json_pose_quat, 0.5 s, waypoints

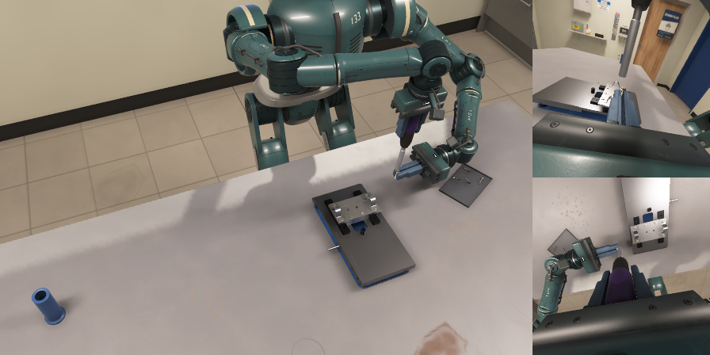R 439 56 300, -7 0 -100, 1 -100 0, 35. L 434 73 128, 4 -100 -4, -100 -4 0, 3. Base. Camera 1119 -560 1091, -62 23 -75, 35 94 0
{"right": {"position": [0.439, 0.056, 0.300], "rotation": [0.001, -0.999, -0.005, 0.036], "gripper": 0.035}, "left": {"position": [0.434, 0.073, 0.128], "rotation": [0.480, 0.521, -0.499, 0.499], "gripper": 0.003}, "base": [0.000, 0.000, 0.000]}

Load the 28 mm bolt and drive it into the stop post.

{"right": {"rotation": [0.000, -0.999, -0.007, 0.034], "gripper": 0.000}, "left": {"position": [0.434, 0.066, 0.129], "gripper": 0.001}}
